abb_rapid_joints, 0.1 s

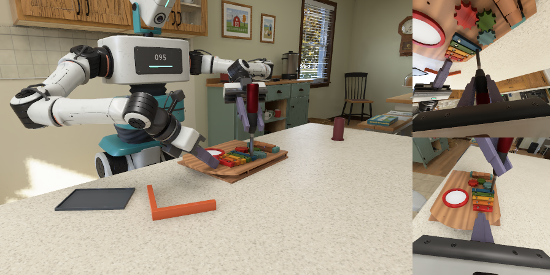R joints 59 42 -62 82 -69 66 -65, 526 -87 40, 2 77 -64, 100 -2 0, 0. L joints 80 42 -85 114 -137 50 -129, 570 28 133, 66 -48 -58, 59 81 0, 29. Torso joints 256. Base. Camera 1026 -543 283, -73 63 -25, 66 75 -2
T_ROB_R: MoveAbsJ [58.6,42.0,-61.9,81.5,-69.2,65.7,-64.9], vmax, fine, tool0;
T_ROB_R: g_MoveTo 0.0;
T_ROB_L: MoveAbsJ [80.1,41.5,-85.4,114.5,-136.6,50.1,-129.3], vmax, fine, tool0;
T_ROB_L: g_MoveTo 29.3;
Set_torso [255.7];
Set_base [0.0,0.0,0.0];

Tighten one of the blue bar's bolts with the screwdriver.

T_ROB_R: MoveAbsJ [58.6,41.8,-62.1,81.3,-69.5,65.8,-64.9], vmax, fine, tool0;
T_ROB_R: g_MoveTo 1.0;
T_ROB_L: MoveAbsJ [79.6,41.5,-85.6,114.3,-137.0,49.8,-129.2], vmax, fine, tool0;
T_ROB_L: g_MoveTo 0.0;
